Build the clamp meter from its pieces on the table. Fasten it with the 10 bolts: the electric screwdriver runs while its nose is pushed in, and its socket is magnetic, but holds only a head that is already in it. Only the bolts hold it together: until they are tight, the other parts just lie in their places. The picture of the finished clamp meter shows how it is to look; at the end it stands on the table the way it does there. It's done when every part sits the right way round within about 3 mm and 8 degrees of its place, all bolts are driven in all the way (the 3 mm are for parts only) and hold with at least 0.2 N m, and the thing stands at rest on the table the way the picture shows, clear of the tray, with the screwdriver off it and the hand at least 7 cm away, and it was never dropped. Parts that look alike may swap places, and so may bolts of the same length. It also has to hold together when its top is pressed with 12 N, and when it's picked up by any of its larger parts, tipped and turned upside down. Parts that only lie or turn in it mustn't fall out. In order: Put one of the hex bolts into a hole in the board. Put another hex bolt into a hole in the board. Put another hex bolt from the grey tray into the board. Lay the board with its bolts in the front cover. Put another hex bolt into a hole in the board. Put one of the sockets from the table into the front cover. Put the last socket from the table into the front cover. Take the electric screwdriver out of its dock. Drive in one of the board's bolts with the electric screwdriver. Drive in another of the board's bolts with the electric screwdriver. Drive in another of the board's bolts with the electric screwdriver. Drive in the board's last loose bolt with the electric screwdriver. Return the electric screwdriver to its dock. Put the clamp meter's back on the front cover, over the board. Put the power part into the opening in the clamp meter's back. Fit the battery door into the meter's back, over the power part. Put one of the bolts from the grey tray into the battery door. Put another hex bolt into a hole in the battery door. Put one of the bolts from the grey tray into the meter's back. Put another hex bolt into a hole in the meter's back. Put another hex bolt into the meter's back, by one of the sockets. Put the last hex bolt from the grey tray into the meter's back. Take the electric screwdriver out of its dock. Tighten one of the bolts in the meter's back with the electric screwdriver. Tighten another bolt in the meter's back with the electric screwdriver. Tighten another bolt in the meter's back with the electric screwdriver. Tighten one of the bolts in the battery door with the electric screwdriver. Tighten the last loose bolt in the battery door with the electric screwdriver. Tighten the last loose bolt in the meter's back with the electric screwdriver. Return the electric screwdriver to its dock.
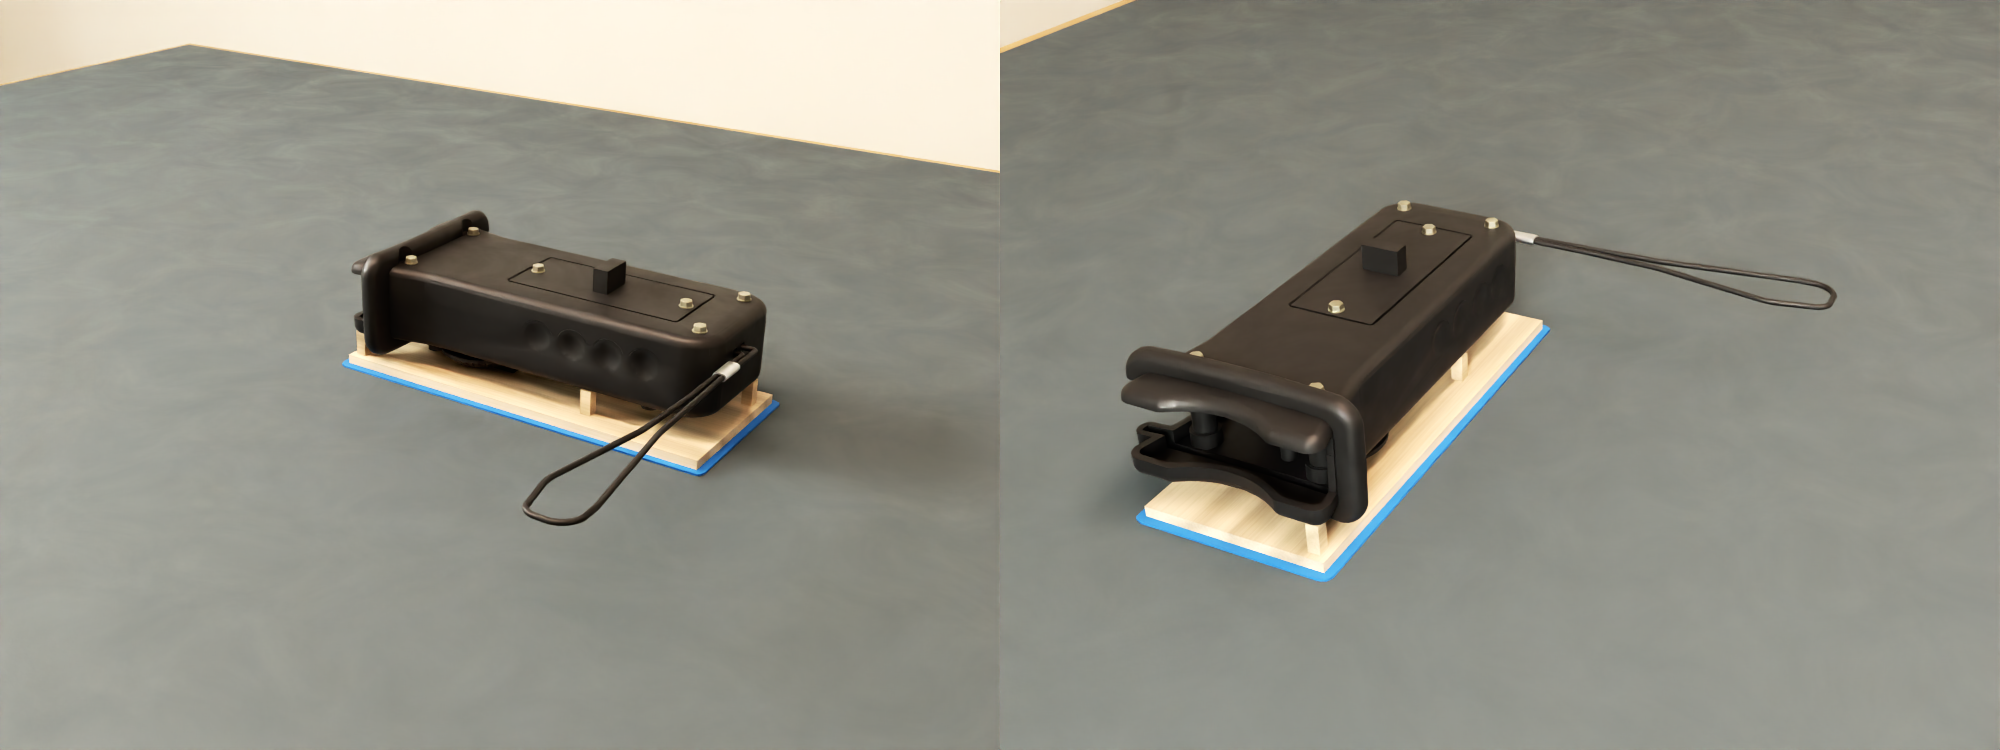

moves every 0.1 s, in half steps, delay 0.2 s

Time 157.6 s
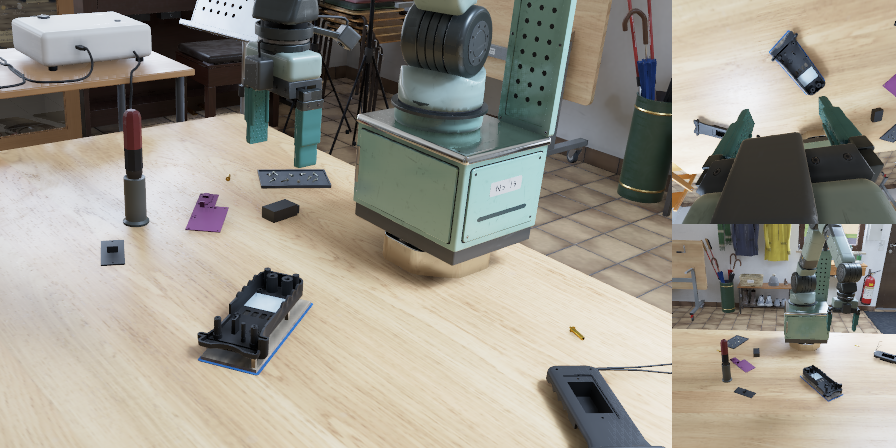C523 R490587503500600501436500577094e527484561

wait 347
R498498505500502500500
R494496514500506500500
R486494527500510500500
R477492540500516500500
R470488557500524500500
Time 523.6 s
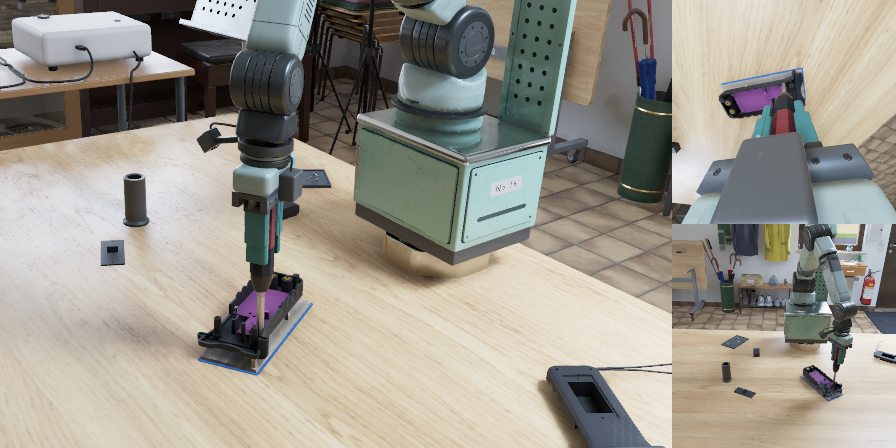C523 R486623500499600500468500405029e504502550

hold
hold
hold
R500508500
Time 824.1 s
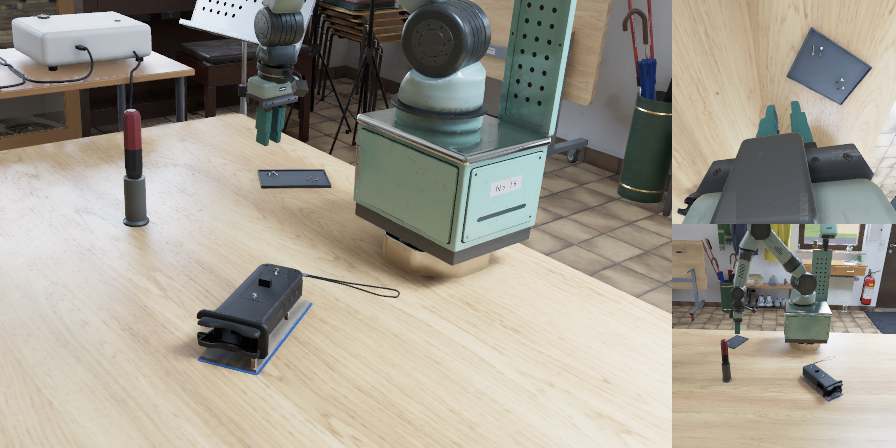C523 R478635654493600506565500576021e500499633

R564558558505488506500
R557558550503490505500
R545556538502492504500
R534548528504494503500
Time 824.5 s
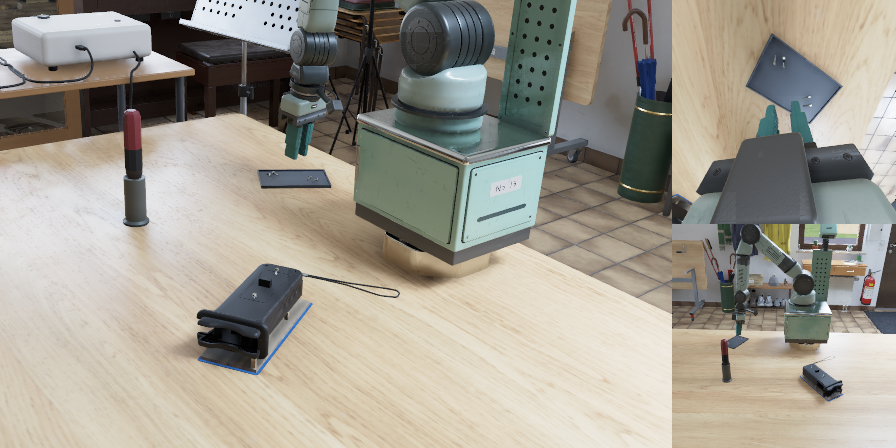C523 R492649668488599508557500582021e510509655

R524540517
R514528511501498502500
R506518504
R501508502
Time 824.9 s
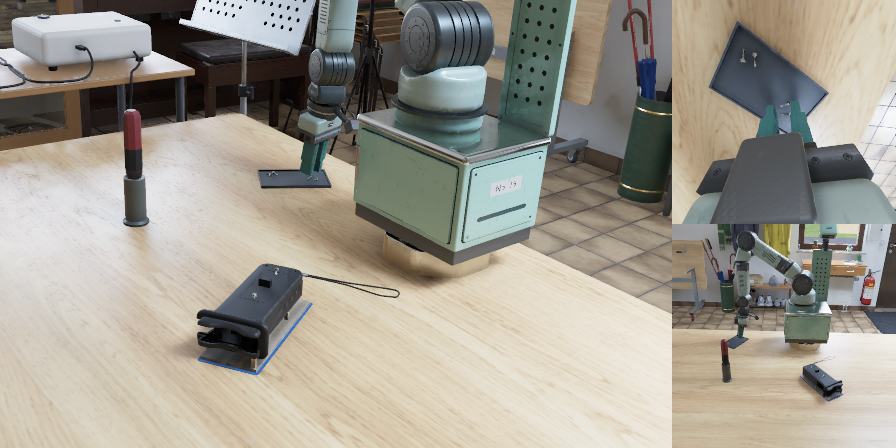C523 R496656671486599509555500584021e514517665

hold
hold
hold
hold
hold
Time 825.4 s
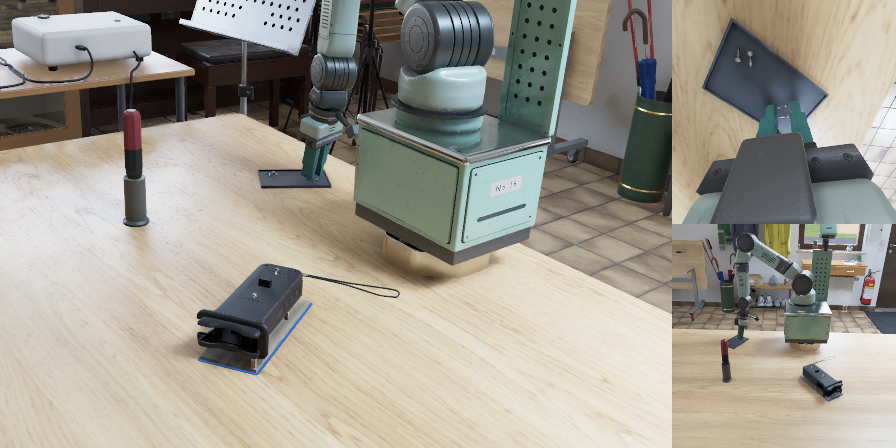C523 R497657671486599509555500584021e514518665

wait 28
R500504500
R501510497
R500512496
R498506496
R499502498
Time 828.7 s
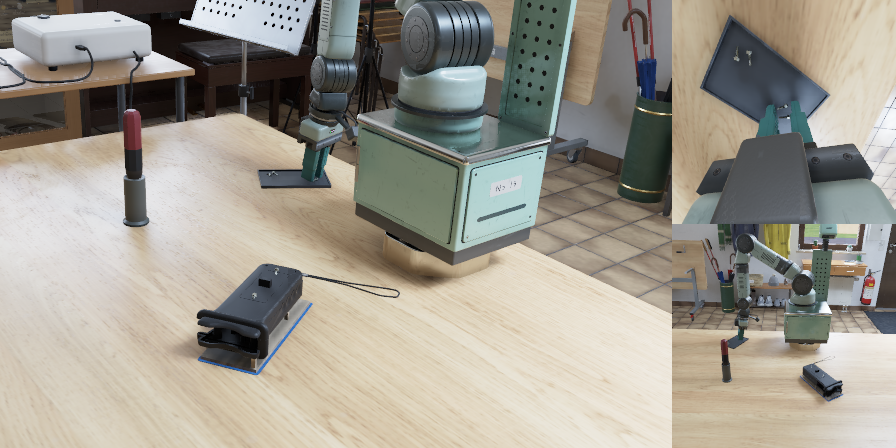C523 R497659671486599509555500584021e513520666

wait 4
R500500500500500500479
hold
hold
hold
